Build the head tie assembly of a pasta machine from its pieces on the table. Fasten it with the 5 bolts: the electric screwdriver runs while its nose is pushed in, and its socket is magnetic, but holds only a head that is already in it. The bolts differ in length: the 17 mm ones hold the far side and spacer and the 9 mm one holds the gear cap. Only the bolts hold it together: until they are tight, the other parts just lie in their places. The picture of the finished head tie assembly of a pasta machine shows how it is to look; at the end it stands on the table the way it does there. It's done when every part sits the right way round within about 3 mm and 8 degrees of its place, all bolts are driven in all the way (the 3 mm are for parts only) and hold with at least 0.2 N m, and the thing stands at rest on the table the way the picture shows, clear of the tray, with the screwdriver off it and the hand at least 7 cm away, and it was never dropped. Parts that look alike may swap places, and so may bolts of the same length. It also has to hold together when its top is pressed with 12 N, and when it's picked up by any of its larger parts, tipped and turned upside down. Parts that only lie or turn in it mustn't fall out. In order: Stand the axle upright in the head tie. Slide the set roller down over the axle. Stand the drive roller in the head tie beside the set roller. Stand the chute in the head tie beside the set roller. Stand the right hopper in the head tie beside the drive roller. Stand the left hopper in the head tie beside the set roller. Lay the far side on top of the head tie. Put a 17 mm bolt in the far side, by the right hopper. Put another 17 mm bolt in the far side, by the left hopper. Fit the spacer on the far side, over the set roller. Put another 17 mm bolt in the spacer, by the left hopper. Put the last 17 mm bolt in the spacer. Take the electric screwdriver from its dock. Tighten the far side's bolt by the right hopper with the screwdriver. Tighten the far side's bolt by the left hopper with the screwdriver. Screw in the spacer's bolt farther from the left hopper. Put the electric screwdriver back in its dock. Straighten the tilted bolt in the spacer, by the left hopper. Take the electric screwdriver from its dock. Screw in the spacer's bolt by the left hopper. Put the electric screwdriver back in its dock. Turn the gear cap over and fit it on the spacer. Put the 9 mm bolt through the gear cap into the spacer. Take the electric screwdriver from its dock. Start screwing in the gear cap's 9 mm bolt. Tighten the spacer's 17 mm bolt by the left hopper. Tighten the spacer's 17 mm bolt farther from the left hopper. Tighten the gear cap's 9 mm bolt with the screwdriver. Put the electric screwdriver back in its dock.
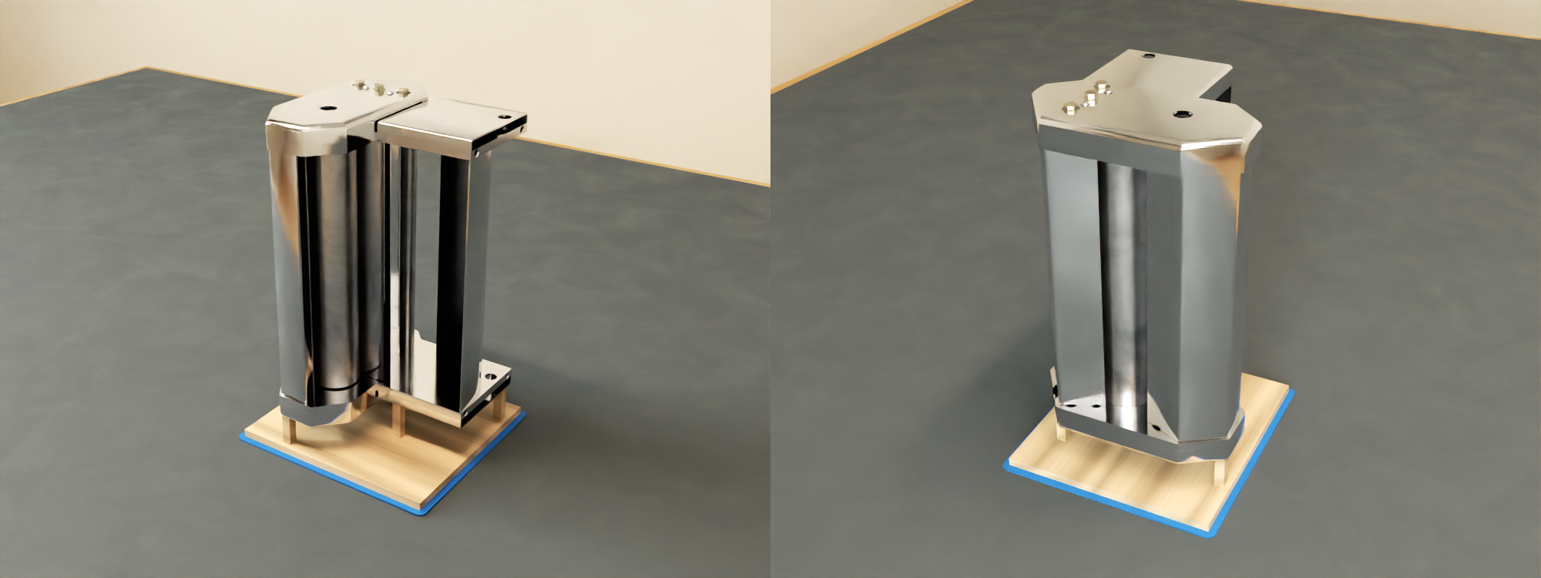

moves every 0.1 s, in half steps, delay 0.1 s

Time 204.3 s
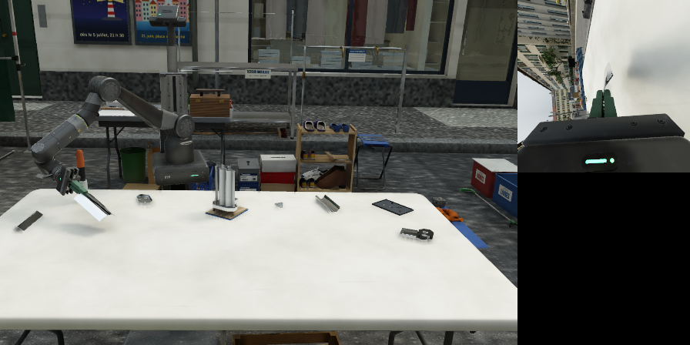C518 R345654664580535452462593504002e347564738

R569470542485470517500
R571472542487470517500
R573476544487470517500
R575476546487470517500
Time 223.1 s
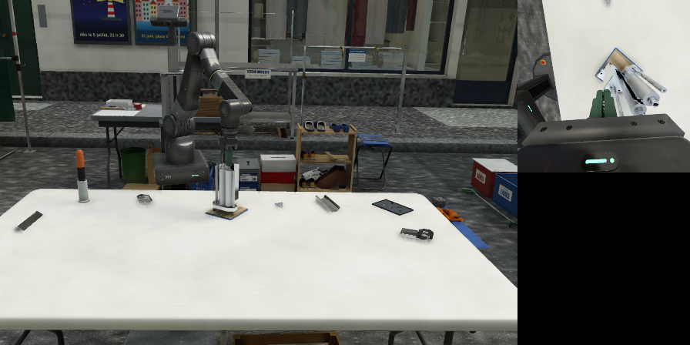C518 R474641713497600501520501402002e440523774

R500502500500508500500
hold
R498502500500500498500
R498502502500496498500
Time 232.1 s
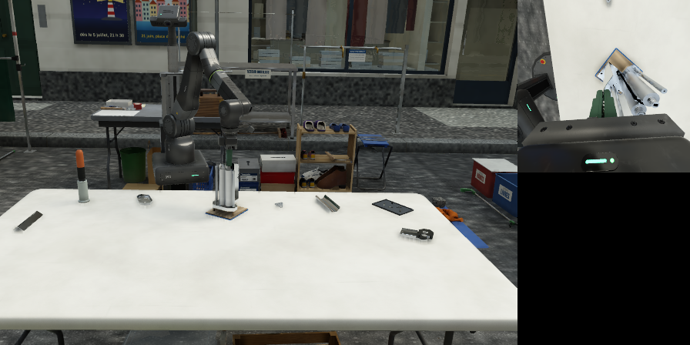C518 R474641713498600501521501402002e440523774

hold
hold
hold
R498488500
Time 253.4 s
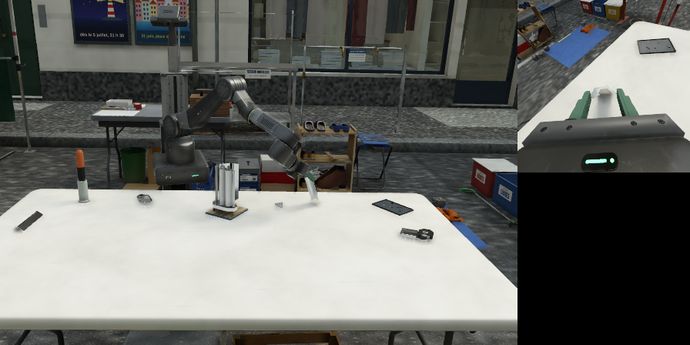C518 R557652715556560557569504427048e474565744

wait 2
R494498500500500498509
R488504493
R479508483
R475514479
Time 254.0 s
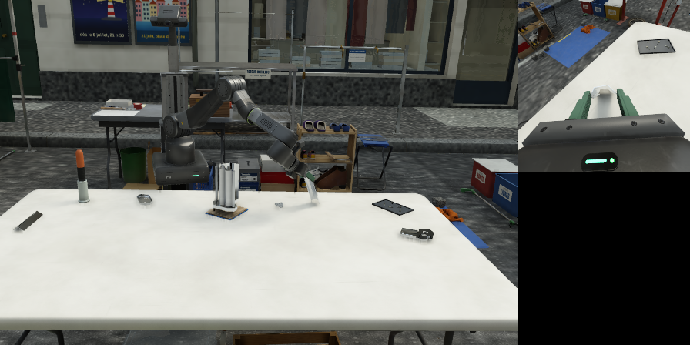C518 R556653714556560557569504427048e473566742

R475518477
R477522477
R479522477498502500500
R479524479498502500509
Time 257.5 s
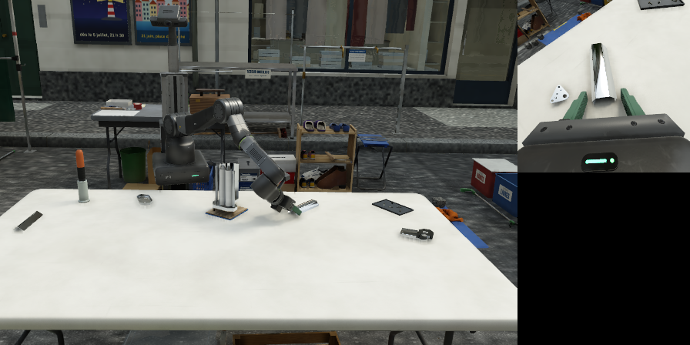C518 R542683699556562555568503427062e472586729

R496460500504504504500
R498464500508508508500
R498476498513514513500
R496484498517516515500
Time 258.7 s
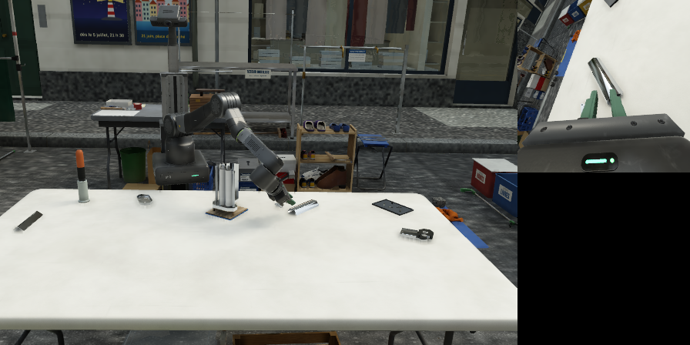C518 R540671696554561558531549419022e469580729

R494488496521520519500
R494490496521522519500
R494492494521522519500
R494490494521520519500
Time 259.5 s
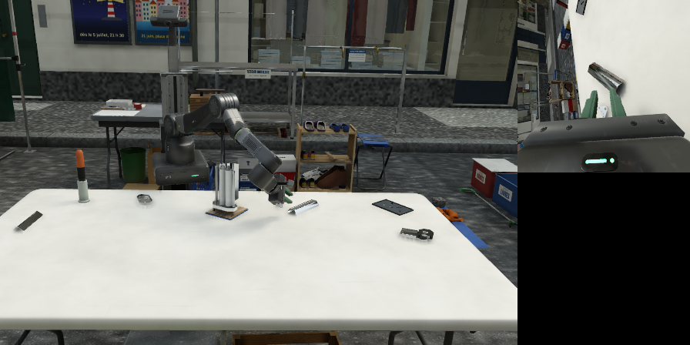C518 R538668694554559560488576436022e467581728

R496492498519520519500
R496494498519520517500
R496496500517518515500
R498500502515514513500
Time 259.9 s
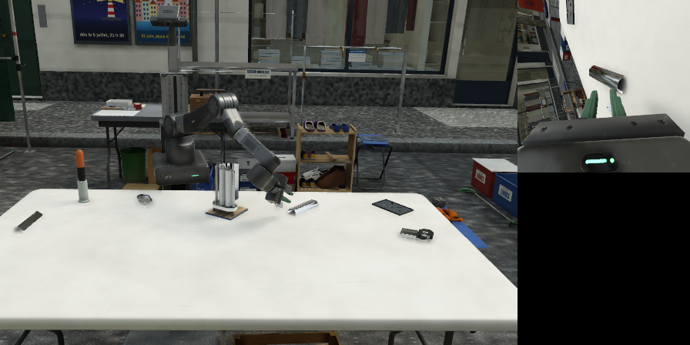C518 R537667693555558560469581450022e467581727

R502506506510508507500
R504510508506506504500
R502506506
hold
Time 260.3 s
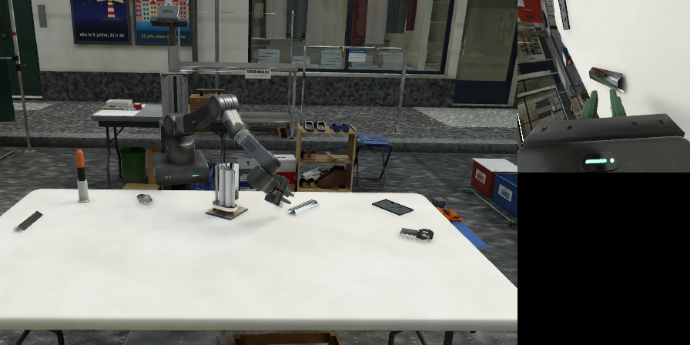C518 R538669694556557560461582458022e467582727

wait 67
R498500502
R498510504
R498524506
R498536508500500502500
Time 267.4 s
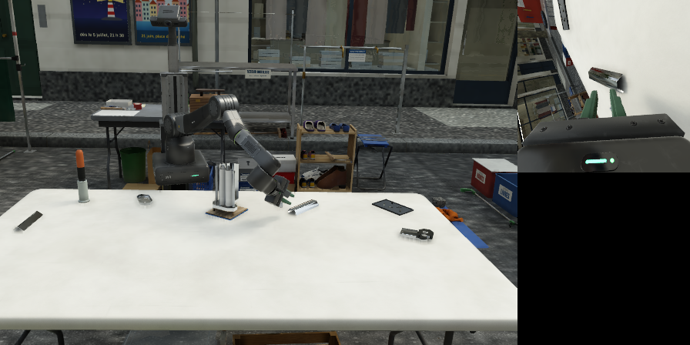C518 R538670694556557560461582458022e467582727

R500540508
R502534508
R502526508
R502512506
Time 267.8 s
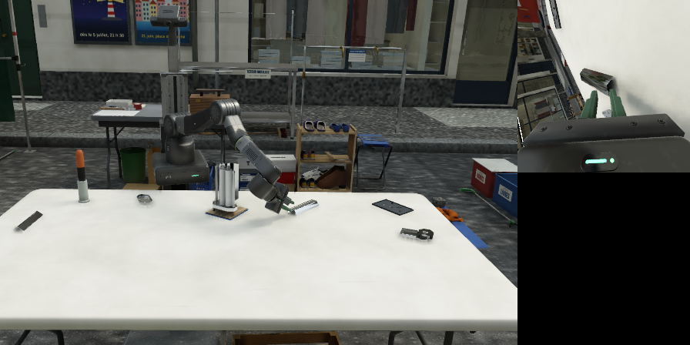C518 R538678696555557560461582458022e469587726

hold
hold
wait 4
R498500500
R498502498
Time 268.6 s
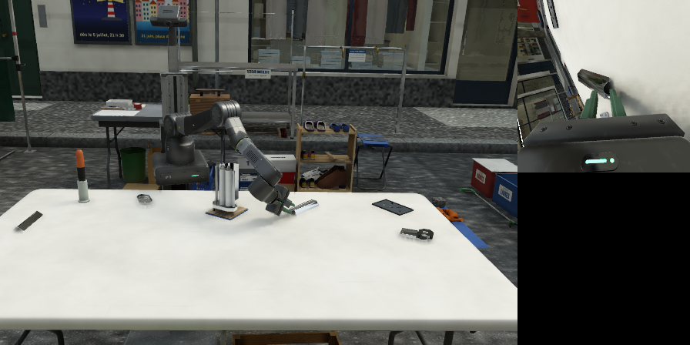C518 R539680696556557560461582458022e469588726

R498504500500500498500
R498504500
hold
R498502502
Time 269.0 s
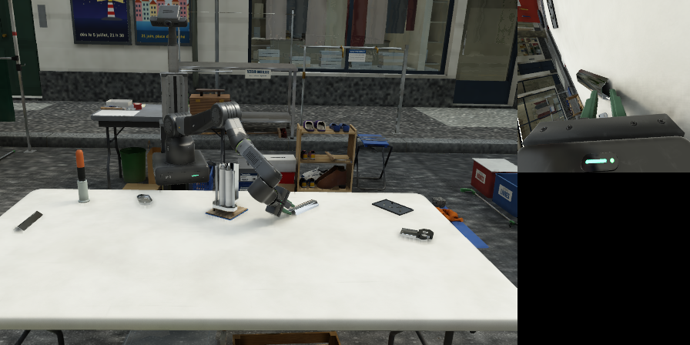C518 R539681696556557560461582458022e469589726

R498504502
R498504502
R498498502
hold
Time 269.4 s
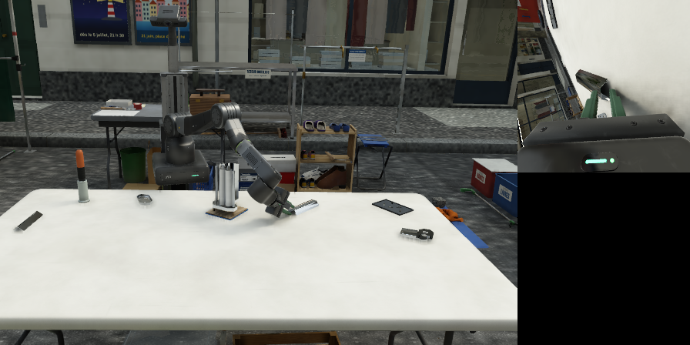C518 R539682696556557560461582458022e469590725

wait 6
R500498502
R502496508
R507496512
R509496514
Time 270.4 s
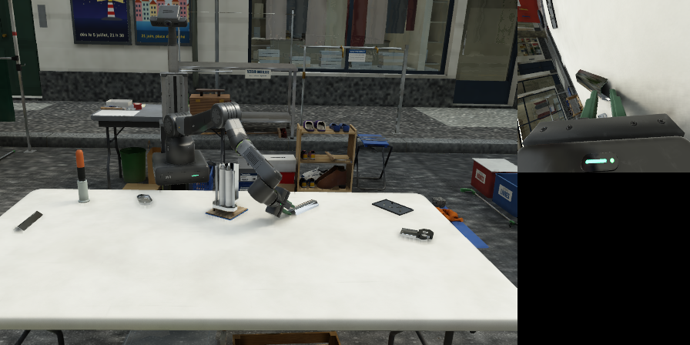C518 R540682697556557560461582458022e470589726

R509498512
R509498512
R507498512500502500500
hold
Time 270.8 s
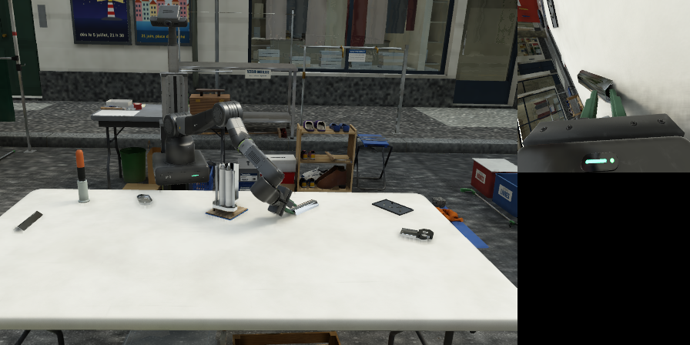C518 R542682699556557560461582458022e471589727

R500496502500500500500
R498498500500500500497
hold
hold
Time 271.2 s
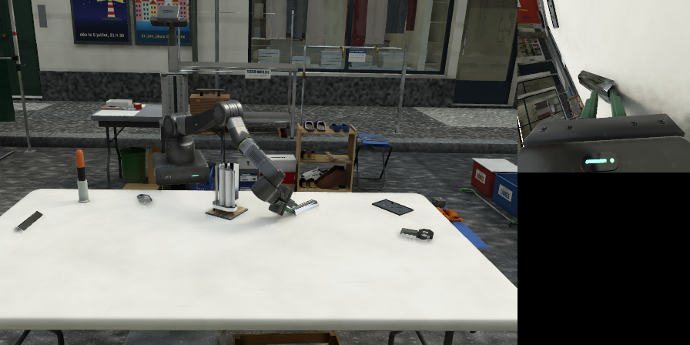C518 R542682700556557560461582459021e471588728

R498496500500500500497
hold
R498498502500500500497
hold
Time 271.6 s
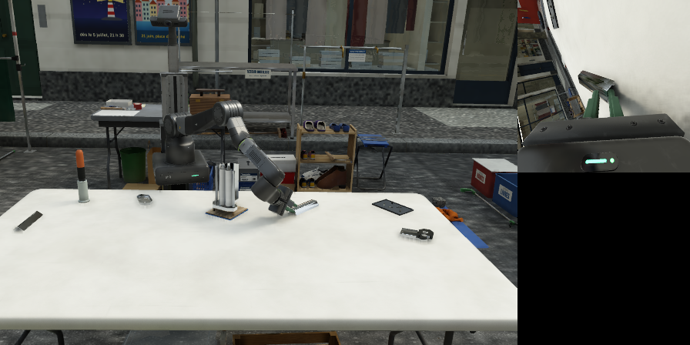C518 R542681700556557560461582459016e471588728

R498498502500500500497
hold
R498498500500500500497
hold
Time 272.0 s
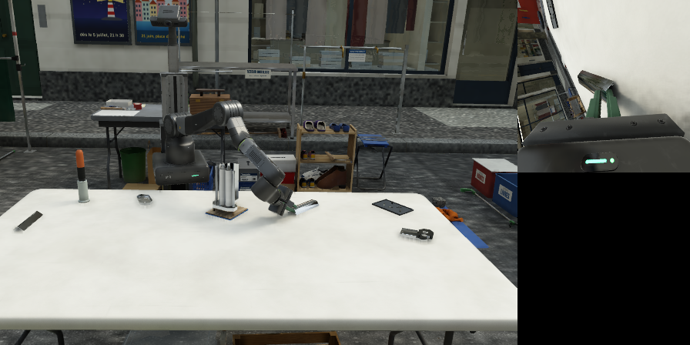C518 R542682700556557560460582459010e471588728

hold
R498498502
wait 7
R500492502502500496500
R500484502506500494500
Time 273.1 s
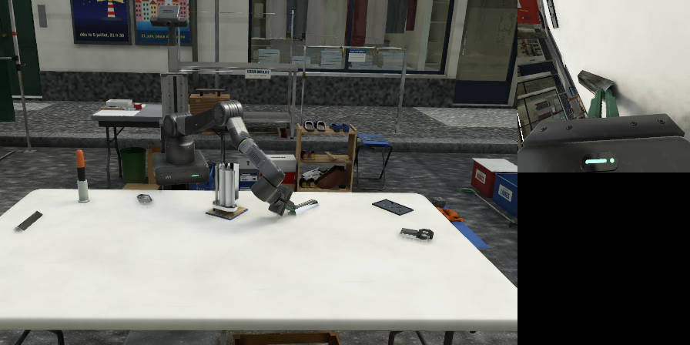C518 R542681700556556560461583459007e471588727

R500482502510500491500
R500480504510500491500
R500480504510500491500
R500480506510500491497
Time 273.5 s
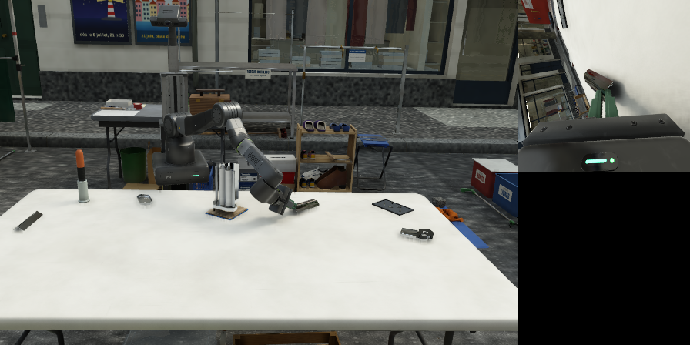C518 R543678700559550563466587464005e470589726

R500482506509500489500
R502480506509500489500
R502482504510500491507
R502482504510500491500
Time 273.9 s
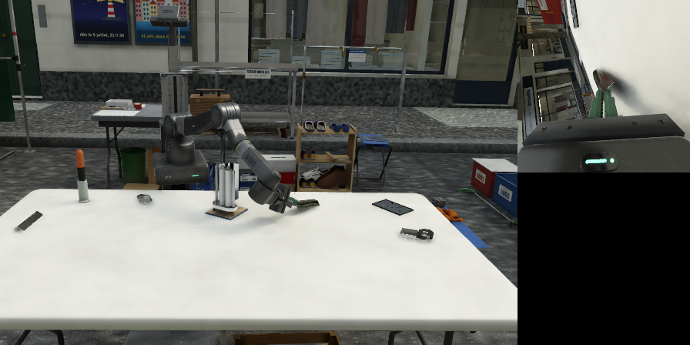C518 R544674701563540567473592471002e469591725

R502482506510500491507
R502482506508500492490
R500488506506500494500
hold
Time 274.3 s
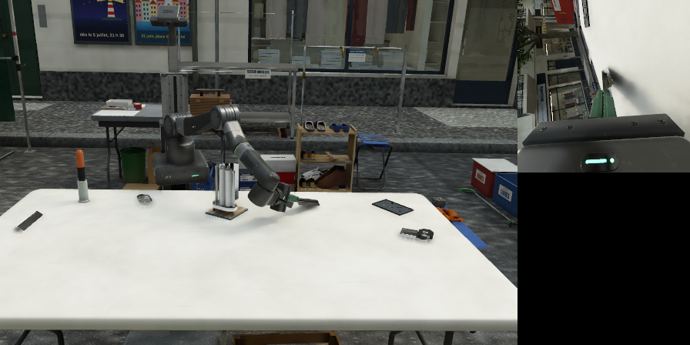C518 R545671702565532569478595477001e468592724

hold
hold
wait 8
R498494500
R498488502
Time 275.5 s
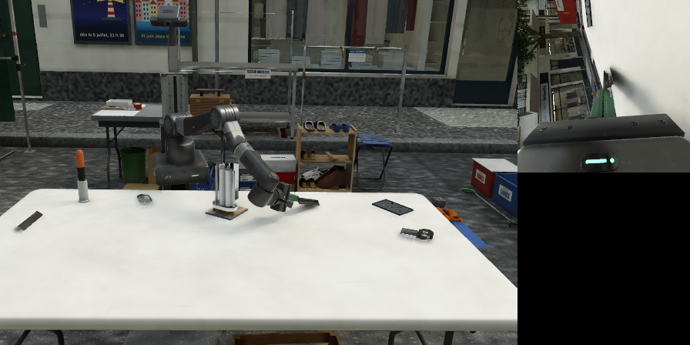C518 R545670702565530570479595478000e468592724

R498480502
R498474502
R498474500
R498484500
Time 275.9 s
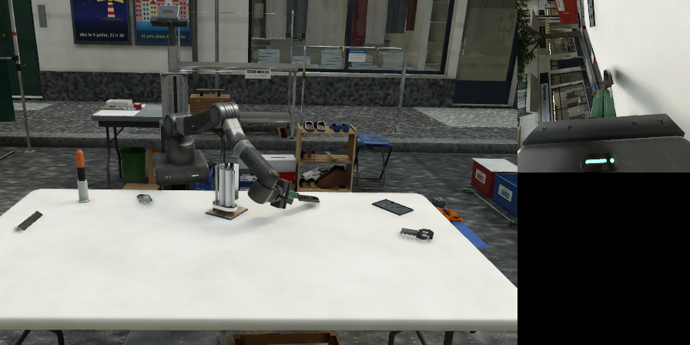C518 R545666702565530569479595478000e468589725

hold
hold
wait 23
R498494502
R498480502500502502500
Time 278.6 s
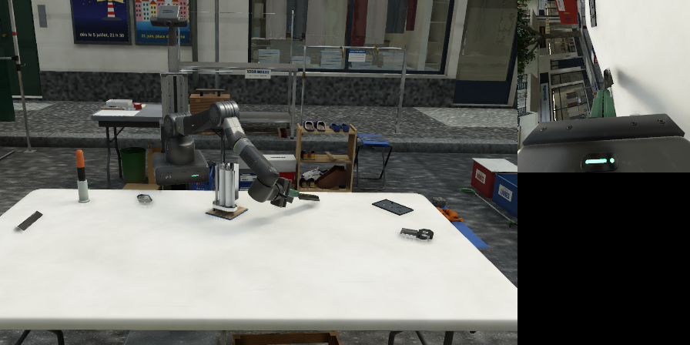C518 R545666702565530570479595478000e468588725

R498468500502506504500
R496466498502512508500
R494474496503516514500
R492474494505522520500
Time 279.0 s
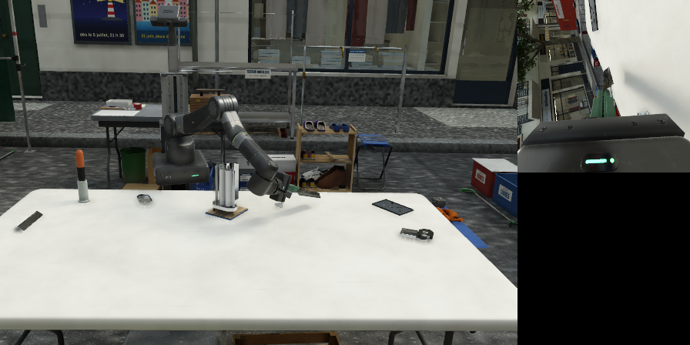C518 R544659702568534565471594482000e466580727

R490474493505526522500
R485474491505526522500
R483476489505526522500
R481480487505526524500
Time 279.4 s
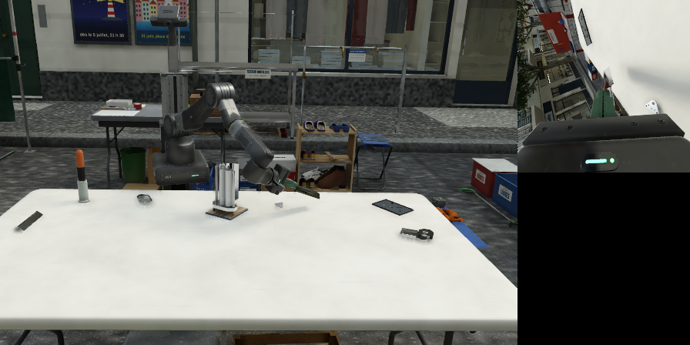C518 R542655700573542554455589491000e463571730

R479482487505528524500
R477482485505528522500
R475484483505526522500
R473484482505526524500
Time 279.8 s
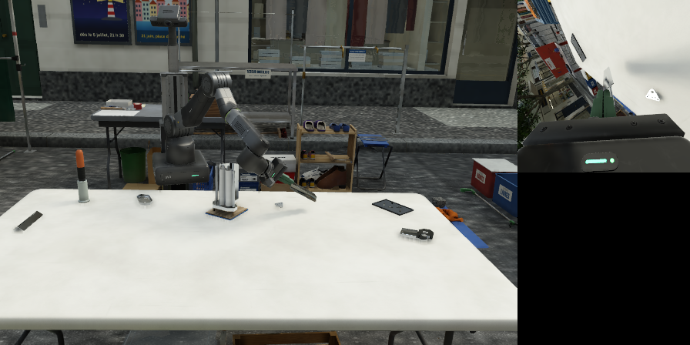C518 R538652696574553540440580506000e459560735

R473484482505528524500
R473484482505528524500
R471486480505528524500
R471486480505528524500
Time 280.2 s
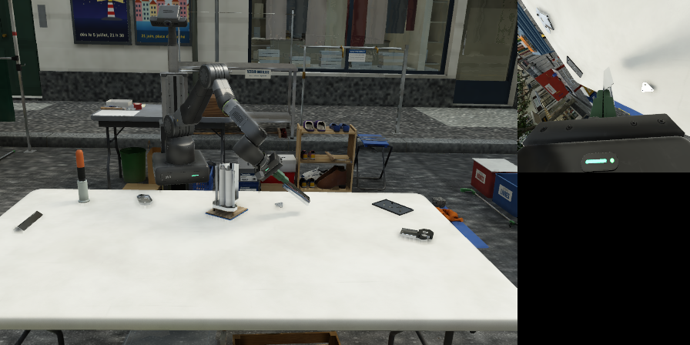C518 R532649691570567526428565525000e456551741

R469486480505526522500
R469486478505526522500
R467486476505528524500
R467486478505528524500
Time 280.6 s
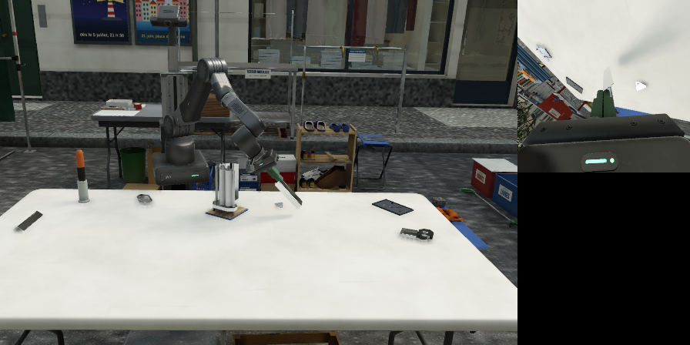C518 R526647687563576517425552541000e454547744

R467486480505528524500
R465488480505526524500
R465486480503526524500
R465484478503528524500
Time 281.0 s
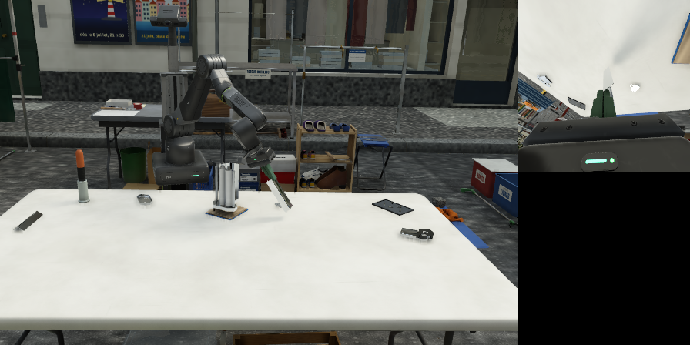C518 R519644682550586509427537558000e453544747

R465484480505528522500
R463486480505528522500
R461486480505528524500
R463484482505528524500
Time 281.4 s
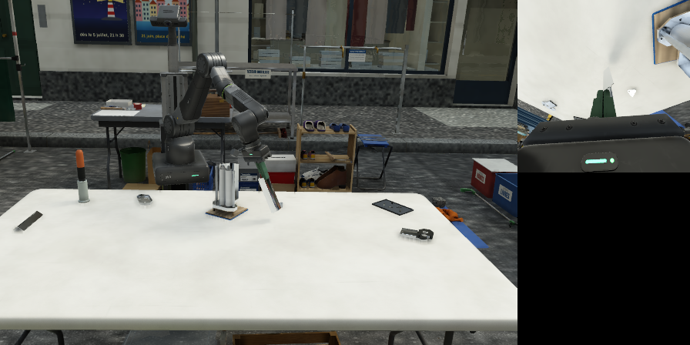C518 R511641677536593503436522574000e453542749

R463484482505526524500
R463486482505526524500
R461486484505528524500
R463486486505528524500
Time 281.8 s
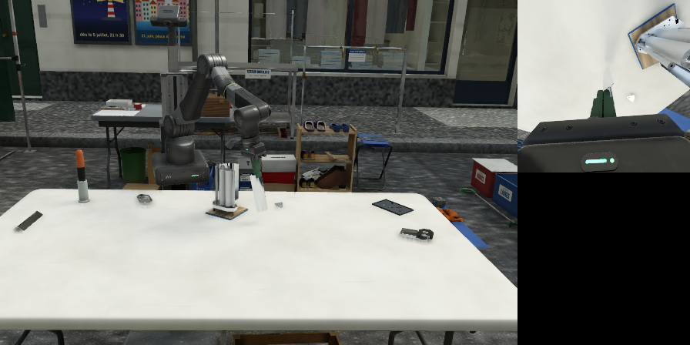C518 R503639673519598502450508586000e454543748

R463484488505526522500
R465486490505526522500
R464486494505528524500
R466488498505528524500
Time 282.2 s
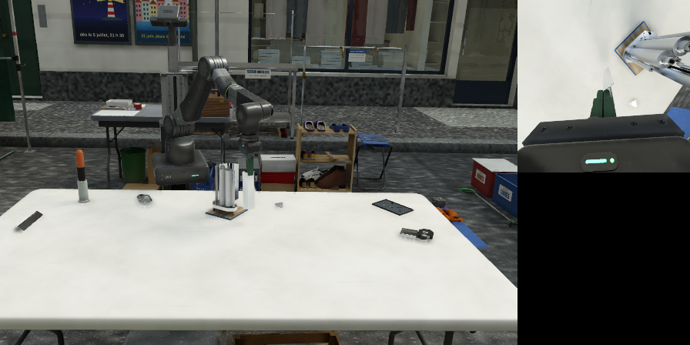C518 R496636670502600504468497595000e455545746

R468490502505526524500
R469494510505526524500
R471498518503524520500
R474506532503516514500
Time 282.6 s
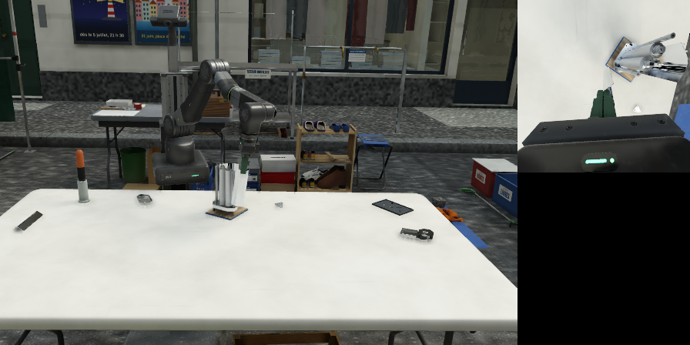C518 R489634671486599509489489599000e457548744

R476512541502510508500
R480514541
R484512535500500502500
R489506521
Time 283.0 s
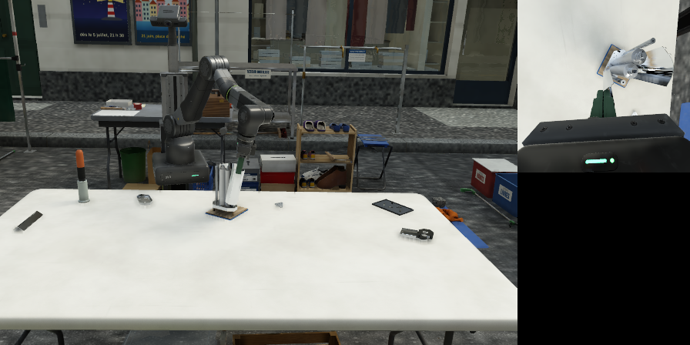C518 R484638680481597512496488599000e456544749

hold
R498498500
hold
hold
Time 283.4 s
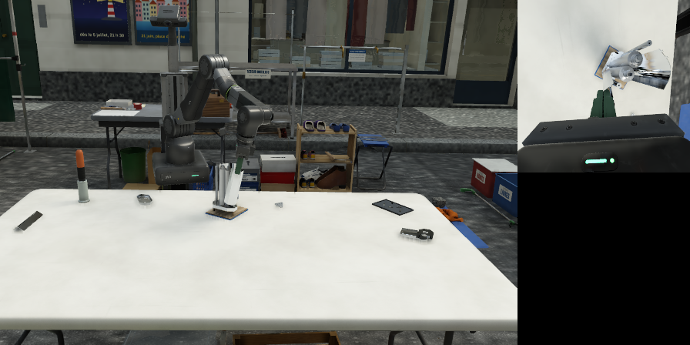C518 R484638681480597512496487599000e455544749

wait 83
R500498502
R502500500502502502500
R502502500502502504500
R500504500
R498502502
